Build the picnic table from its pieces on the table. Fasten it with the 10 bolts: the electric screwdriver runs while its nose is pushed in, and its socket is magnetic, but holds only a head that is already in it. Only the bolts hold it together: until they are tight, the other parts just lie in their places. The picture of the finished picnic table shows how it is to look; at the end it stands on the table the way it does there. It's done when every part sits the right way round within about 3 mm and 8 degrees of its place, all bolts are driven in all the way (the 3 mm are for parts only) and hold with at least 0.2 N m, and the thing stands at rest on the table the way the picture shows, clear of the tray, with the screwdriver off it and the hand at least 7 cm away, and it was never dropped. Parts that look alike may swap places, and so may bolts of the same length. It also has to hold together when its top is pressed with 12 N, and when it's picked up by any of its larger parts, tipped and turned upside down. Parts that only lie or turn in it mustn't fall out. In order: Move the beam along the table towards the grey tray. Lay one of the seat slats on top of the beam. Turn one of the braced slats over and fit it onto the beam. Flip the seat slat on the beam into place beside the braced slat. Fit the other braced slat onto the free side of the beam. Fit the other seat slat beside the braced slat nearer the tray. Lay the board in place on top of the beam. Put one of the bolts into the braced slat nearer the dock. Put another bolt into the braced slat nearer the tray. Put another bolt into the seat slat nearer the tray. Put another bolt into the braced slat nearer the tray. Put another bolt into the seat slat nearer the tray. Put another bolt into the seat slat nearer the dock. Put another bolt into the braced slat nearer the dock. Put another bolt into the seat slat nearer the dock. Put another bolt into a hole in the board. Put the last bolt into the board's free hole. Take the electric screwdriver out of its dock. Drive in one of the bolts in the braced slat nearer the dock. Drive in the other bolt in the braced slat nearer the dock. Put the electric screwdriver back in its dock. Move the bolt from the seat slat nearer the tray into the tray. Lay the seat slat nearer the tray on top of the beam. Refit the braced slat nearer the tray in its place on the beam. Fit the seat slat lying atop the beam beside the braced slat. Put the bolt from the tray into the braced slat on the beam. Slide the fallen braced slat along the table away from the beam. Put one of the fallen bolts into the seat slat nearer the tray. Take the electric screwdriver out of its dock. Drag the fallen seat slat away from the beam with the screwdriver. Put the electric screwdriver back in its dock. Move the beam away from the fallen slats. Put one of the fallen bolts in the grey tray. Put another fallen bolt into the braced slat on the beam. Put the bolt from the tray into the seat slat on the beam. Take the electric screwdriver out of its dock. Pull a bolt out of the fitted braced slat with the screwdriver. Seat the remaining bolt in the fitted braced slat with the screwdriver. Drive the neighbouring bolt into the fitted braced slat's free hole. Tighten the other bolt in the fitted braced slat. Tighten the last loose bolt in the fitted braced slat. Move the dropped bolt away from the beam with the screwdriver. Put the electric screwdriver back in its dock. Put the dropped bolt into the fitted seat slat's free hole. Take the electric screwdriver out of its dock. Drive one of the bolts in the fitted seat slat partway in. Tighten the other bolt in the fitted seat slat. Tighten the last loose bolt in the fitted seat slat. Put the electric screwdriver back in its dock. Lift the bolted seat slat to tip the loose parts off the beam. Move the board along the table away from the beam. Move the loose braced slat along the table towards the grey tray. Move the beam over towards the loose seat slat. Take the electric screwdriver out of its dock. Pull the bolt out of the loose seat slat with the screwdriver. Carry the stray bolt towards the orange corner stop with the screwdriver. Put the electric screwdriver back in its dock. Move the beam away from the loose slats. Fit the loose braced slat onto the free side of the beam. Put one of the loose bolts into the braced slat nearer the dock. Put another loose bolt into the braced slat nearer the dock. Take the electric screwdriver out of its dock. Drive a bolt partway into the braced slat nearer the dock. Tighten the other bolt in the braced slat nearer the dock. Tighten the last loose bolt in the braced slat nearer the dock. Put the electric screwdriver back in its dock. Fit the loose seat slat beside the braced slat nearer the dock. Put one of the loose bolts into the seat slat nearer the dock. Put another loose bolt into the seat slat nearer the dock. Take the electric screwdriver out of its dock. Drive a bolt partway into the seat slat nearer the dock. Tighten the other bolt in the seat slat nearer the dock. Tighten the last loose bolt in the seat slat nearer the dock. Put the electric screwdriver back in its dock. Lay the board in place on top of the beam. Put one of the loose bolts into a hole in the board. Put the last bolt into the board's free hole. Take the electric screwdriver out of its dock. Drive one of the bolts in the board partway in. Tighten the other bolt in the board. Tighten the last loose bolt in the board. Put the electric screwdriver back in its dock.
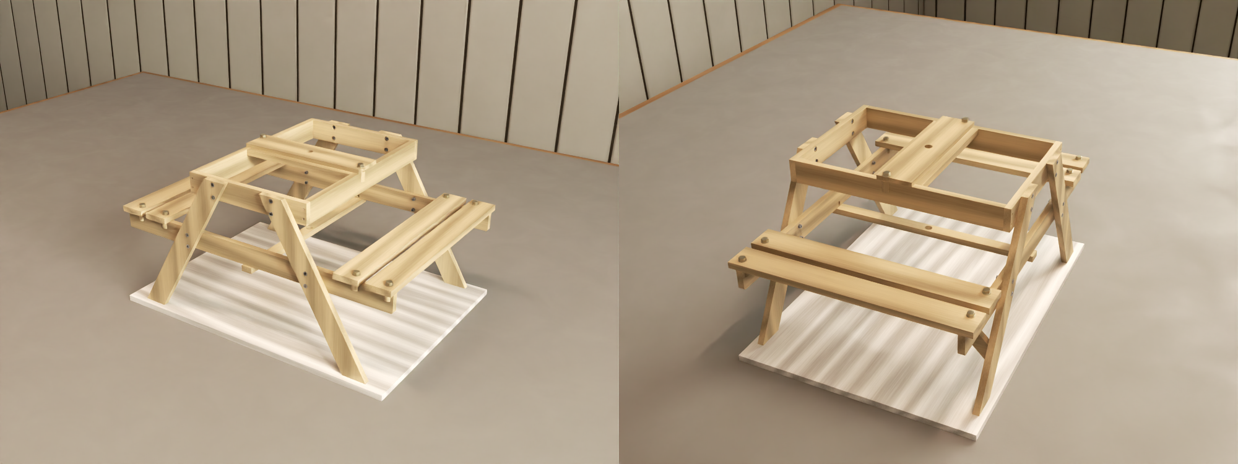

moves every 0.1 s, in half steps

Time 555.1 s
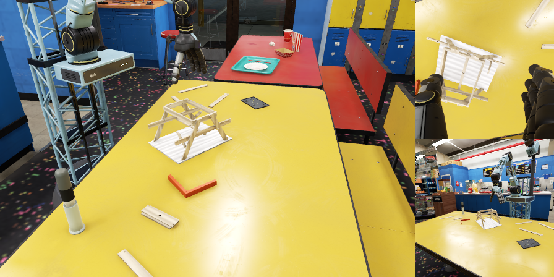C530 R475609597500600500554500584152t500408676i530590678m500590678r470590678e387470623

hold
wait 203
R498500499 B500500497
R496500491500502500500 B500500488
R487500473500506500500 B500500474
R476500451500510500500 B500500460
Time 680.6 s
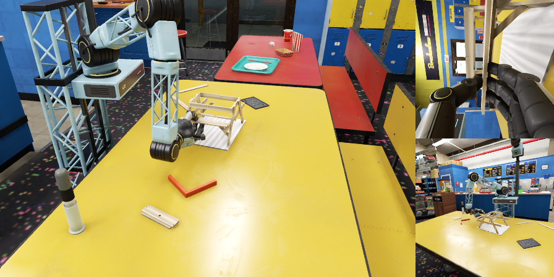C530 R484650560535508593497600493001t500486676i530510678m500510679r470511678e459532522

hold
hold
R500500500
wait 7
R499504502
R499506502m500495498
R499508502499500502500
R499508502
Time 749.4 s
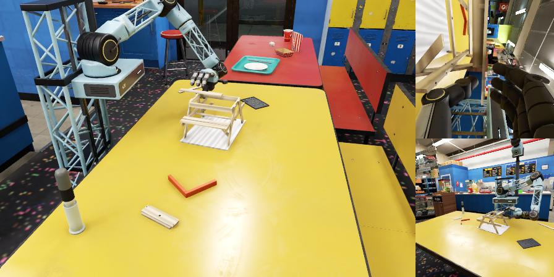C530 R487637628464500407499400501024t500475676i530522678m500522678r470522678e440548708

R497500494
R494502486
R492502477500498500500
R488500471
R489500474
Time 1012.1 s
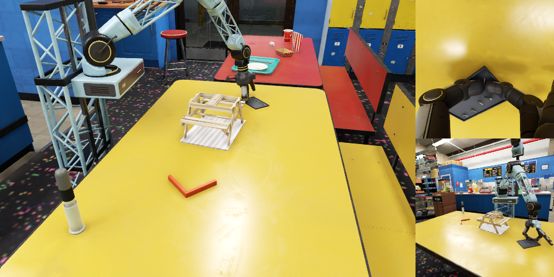C530 R554677684517599500522497598000t500487659i530625657m500510661r470624657e480519644

R500494500i500498502r500497503
R500484500t500501499i500497502r500496503
R500480500i500497503m500499500r500498502
R500478500
R500480500r500499501
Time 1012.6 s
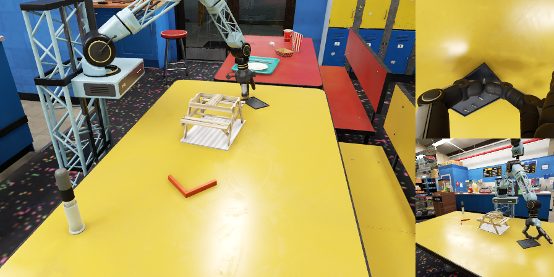C530 R554673684517599500522497598000t500486658i530621660m500510660r470621660e479517643

R500486500i500500499r500500499
Rr500500499
Rr500499500
hold
hold
hold
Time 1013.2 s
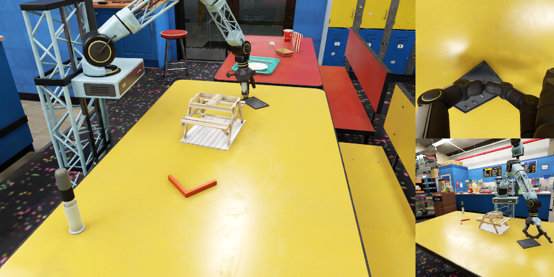C530 R554672684517599500522496598000t500486658i530616664m500510660r470619661e479516643

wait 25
R500496500500502500500t500502499i500505496m500498499r500499501
R499488497497502501500i500504497r500497502
R497478489493504501500i500502498r500497503
R495466475486510501500m500497499r500496503
R493454458478518502500i500499501r500496503
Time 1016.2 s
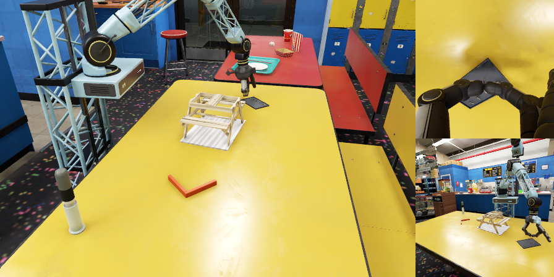C530 R553667681516599494526502597000t500487658i530618663m500510660r470616663e476513645

R492446443470524502500i500495503r500495504
R488448433462530500500r500496503
R487452427457532495500i500497502
R485458422454532489500i500497502
R484462415451530481500
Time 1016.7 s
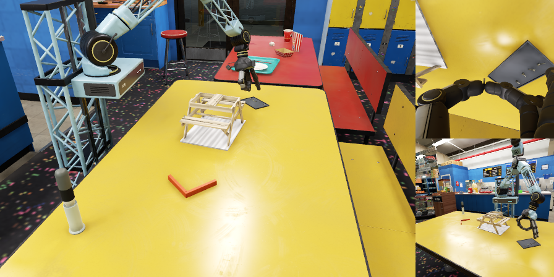C530 R550654662512590459551530581000t500487658i530613666m500509660r470611667e466510659

R483468414449528473500
R482470415450526466500t500503499m500498499
R479472416451522460500
R481474417454518455500
R480480419457512452500
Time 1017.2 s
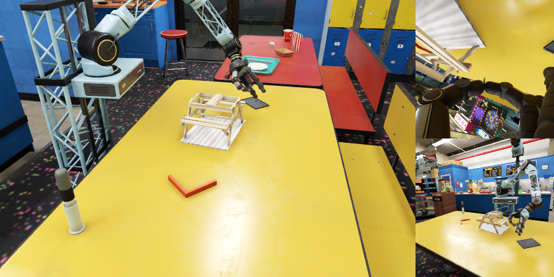C530 R546645638523559423578536551000t500487658i530611667m500510660r470611667e453518683

R483488421460506451500
R485494426465502452500
R487504439471498457500e452614590
R490514451478496465500
R492520468487498477500
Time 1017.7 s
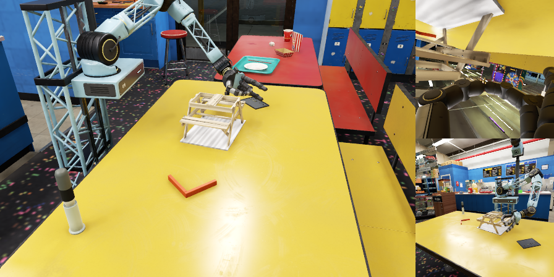C530 R543644621537526411590516541000t500487658i530611667m500510660r470611667e441543706

R495522484493498487500
R498516492
R498510499
hold
R500502500t500502498
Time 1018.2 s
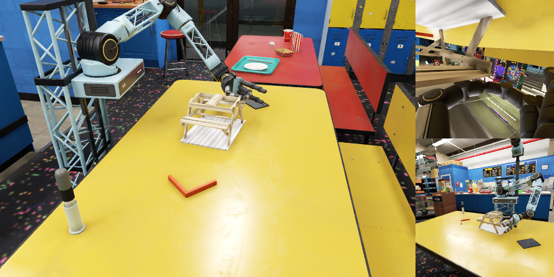C530 R542648618539519410590511542000t500487658i530611667m500510660r470611667e440551709

hold
hold
hold
hold
hold
hold
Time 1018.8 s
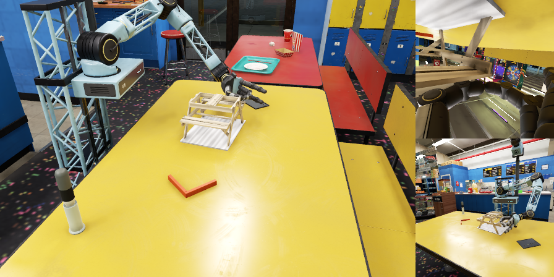C530 R542648618540519410590511542000t500487658i530611667m500510660r470611667e440551709

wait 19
R499502497
hold
R500502500
hold
hold
hold
hold
hold
hold
hold
hold
hold
hold
hold
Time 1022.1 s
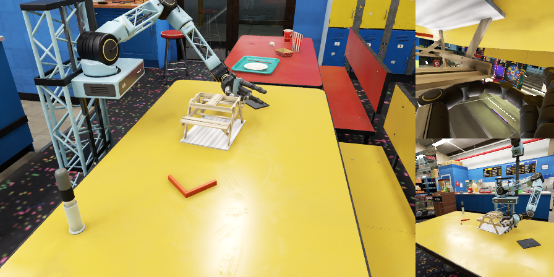C530 R542648618540519410590511542000t500487658i530611667m500510660r470611667e440551709

Rt500501499m500497498
R500504500
R500508500
Rt500502499
hold
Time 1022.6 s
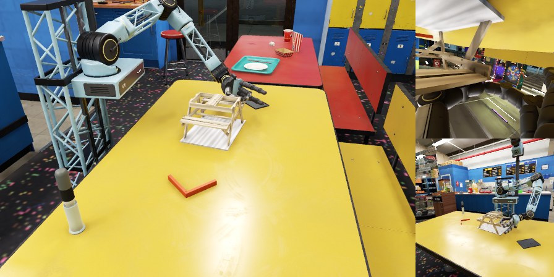C530 R542649618539519410590511542000t500487658i530611667m500509660r470611667e440552709

hold
hold
hold
hold
Rm500498499
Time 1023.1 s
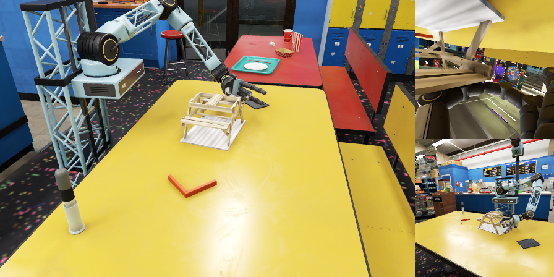C530 R542649618540519410590511542000t500487658i530611667m500509660r470611667e440552709

Rt500501500m500499500
Rt500499500m500501500
hold
Rt500498500m500502500
Rt500498500i500505497m500503500r500505497
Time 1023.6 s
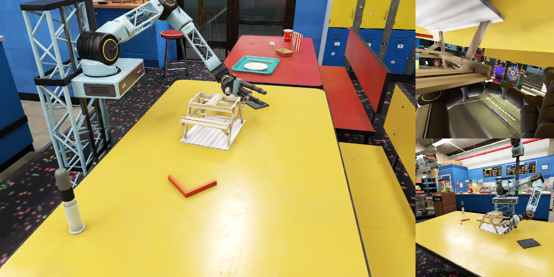C530 R542649618540519410590511542001t500486658i530611667m500510660r470611667e440552709

Ri500509494r500509494
Ri500510492r500510492
Ri500507494r500507494
Ri500505496r500505496
Ri500505496r500505496
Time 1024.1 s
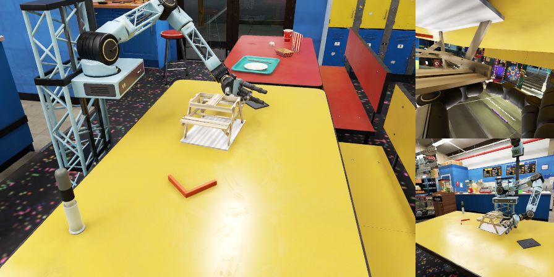C530 R542649618540519410590511542004t500485658i530621660m500512660r470621660e440552709

Ri500505496r500505496
Ri500502498r500502498
hold
hold
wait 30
R498492499
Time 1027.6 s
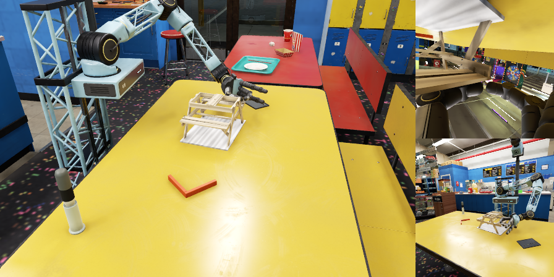C530 R542649618540519410590511542004t500485658i530624657m500512660r470624657e440552709

R497486501
R497484505
R498484512502500501500
R499482522506498506500
R502486535513496509500t500497500m500503500
